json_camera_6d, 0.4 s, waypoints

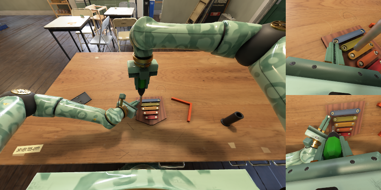R -6 -41 440, -5 64 77, 98 -12 16, 34. L -41 49 599, 49 -27 83, 83 45 -34, 3. Base. Camera 543, 0 -60 -80
{"right": {"position": [-0.006, -0.041, 0.440], "rotation": [-0.189, -0.759, 0.623, 0.981, -0.117, 0.155], "gripper": 0.034}, "left": {"position": [-0.041, 0.049, 0.599], "rotation": [0.280, -0.853, -0.440, 0.826, 0.448, -0.342], "gripper": 0.003}, "base": [0.000, 0.000, 0.000]}

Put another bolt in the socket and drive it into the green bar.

{"right": {"position": [-0.047, -0.106, 0.440], "rotation": [-0.209, -0.624, 0.753, 0.961, 0.011, 0.276], "gripper": 0.000}, "left": {"position": [-0.078, 0.052, 0.555], "rotation": [0.279, -0.854, -0.439, 0.827, 0.447, -0.342], "gripper": 0.000}, "base": [0.000, 0.000, 0.000]}
